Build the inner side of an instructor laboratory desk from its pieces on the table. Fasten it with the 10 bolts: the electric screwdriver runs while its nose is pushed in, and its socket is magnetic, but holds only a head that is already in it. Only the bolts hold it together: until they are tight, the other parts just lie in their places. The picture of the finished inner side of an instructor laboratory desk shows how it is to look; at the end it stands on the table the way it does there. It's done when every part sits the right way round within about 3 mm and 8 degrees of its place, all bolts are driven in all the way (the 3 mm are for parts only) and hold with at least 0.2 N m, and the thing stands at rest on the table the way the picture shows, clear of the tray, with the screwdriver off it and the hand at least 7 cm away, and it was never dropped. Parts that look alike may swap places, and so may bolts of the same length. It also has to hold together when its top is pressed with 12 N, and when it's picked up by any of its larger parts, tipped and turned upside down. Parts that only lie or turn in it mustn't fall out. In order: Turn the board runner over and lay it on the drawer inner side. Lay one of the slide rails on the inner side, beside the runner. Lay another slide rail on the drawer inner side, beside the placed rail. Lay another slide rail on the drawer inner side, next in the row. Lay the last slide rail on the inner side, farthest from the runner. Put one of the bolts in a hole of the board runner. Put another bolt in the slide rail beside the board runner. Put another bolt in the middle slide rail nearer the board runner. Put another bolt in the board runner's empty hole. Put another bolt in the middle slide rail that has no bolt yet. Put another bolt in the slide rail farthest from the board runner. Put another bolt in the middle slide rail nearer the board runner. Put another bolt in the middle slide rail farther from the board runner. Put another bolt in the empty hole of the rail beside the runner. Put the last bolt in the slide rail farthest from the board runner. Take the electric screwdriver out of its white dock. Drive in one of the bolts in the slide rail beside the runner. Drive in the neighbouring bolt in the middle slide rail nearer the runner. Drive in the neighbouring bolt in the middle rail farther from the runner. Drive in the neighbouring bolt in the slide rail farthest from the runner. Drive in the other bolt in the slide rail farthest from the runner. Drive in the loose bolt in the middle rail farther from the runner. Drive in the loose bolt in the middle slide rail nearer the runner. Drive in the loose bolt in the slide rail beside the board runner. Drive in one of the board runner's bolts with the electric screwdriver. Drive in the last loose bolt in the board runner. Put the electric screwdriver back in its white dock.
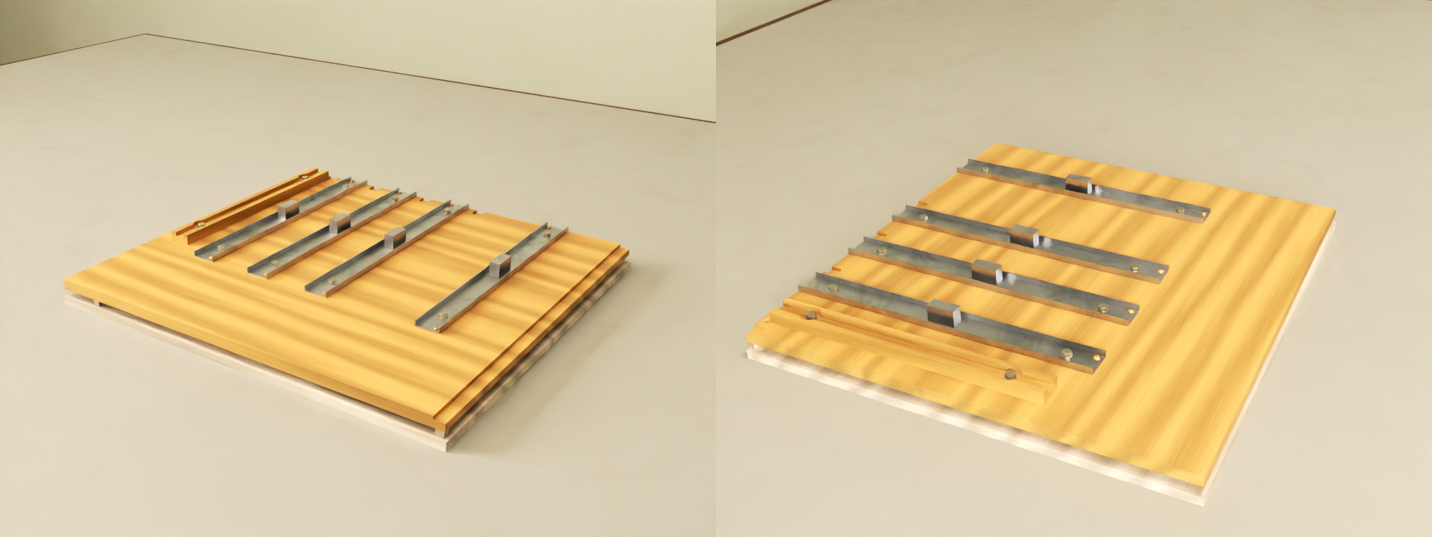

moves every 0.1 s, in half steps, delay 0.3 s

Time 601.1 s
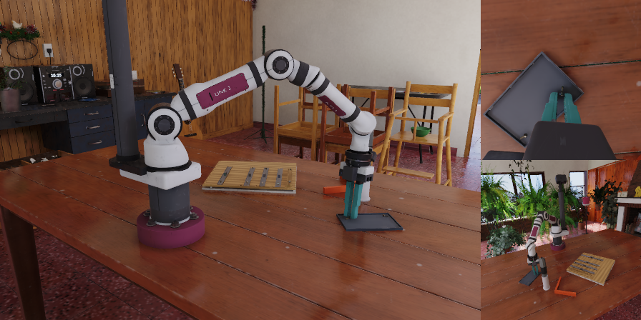C517 R575621494493599493434500575010

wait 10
R500502498500508500500
R500504498500516500500
R500504498500512500500
R500504498
hold
R500502500500500500490
hold
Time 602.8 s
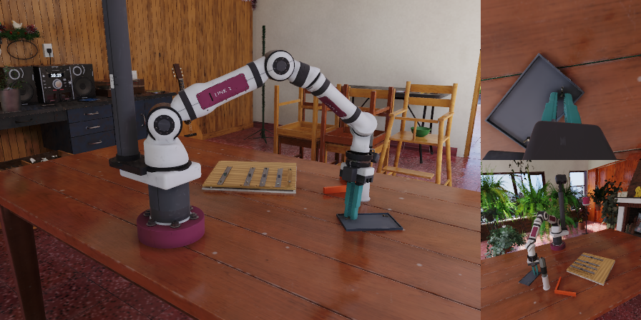C517 R575621493492600494440500580010

hold
hold
hold
hold
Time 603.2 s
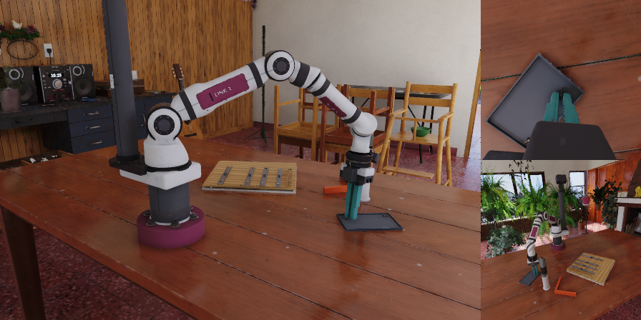C517 R575621493492600494440500580006

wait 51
R498498500
R499482504502500502500
R496466515506496503500
R487462538519488506500
R474470564531480508500
R468484581541476509500
R463494589549474508500
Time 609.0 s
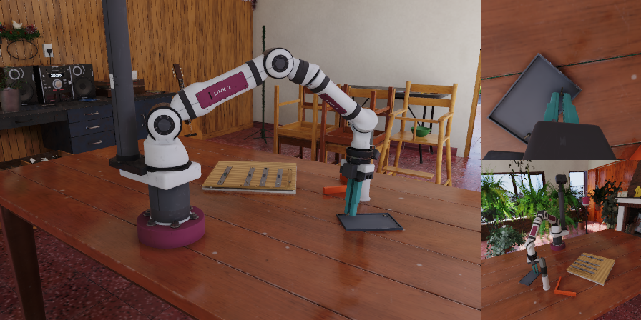C517 R575618495492600496439498579006

R463498591553474505500
R463496593553476503500
R464492597554478499500
R460488600556478495500
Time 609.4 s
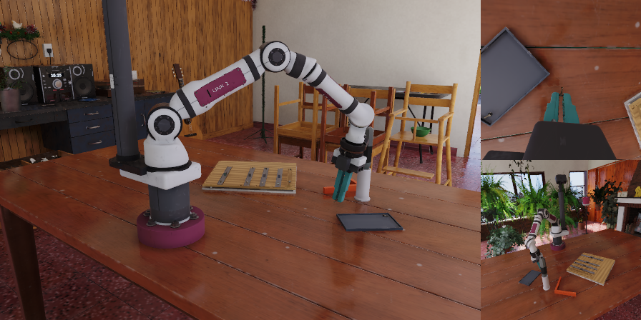C517 R568614510485597520427475564006

R456488602556480493500
R454488603555484489500
R457488606554488483500
R459490610552490479500
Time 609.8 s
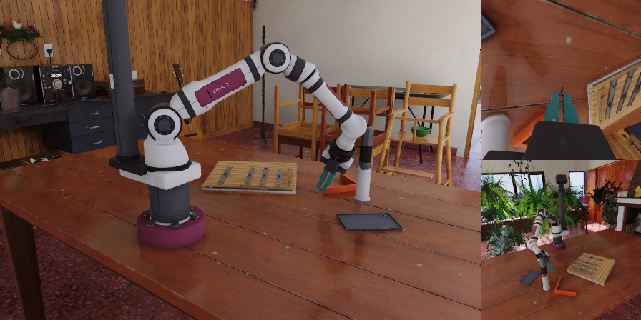C517 R560612530479583551418456537006

R461490608547492476500
R461490604543494470500
R460492602536496465500
R460492602531498460500
